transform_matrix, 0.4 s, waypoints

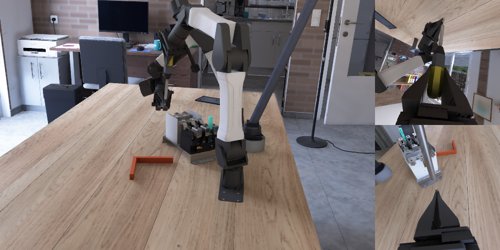R 348 -126 865, -22 85 -49, 96 29 6, 1. L 316 -60 1047, 47 -63 -62, 77 64 -7, 30. Camera 65 1336 1302, 12 -94 -33, -99 -14 3
right matrix: -0.187 0.957 -0.223 0.348 0.452 0.285 0.845 -0.126 0.872 0.057 -0.485 0.865; gripper: 0.001
left matrix: -0.437 0.766 0.471 0.316 0.440 0.639 -0.631 -0.060 -0.785 -0.068 -0.616 1.047; gripper: 0.030

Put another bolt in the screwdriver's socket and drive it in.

right matrix: -0.200 0.955 -0.218 0.347 0.431 0.286 0.856 -0.116 0.880 0.077 -0.468 0.888; gripper: 0.000
left matrix: -0.436 0.767 0.471 0.315 0.441 0.638 -0.632 -0.060 -0.785 -0.068 -0.616 1.047; gripper: 0.020
